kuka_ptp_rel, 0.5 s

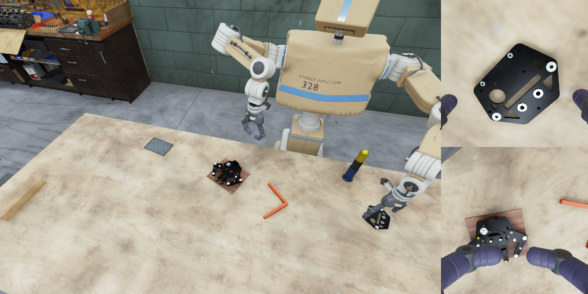R joints 129 33 -121 109 -72 26 107, 382 -270 252, 0 0 -100, 58 81 0, 21, tips 0 -19 130, 0 19 131. L joints 89 21 -115 55 -67 12 64, 489 301 47, 0 0 -100, -46 89 0, 118, tips 0 68 146, 0 -67 147. Torso joints 495. Base. Camera 1056 -177 916, -64 -23 -73, -30 95 -5

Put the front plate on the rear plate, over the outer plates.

R: GRIP(21.5)
L: PTP_REL {A1 -4.06, A2 -2.31, A3 -1.45, A4 -6.48, A5 3.41, A6 1.11, A7 -2.55}
L: GRIP(117.8)
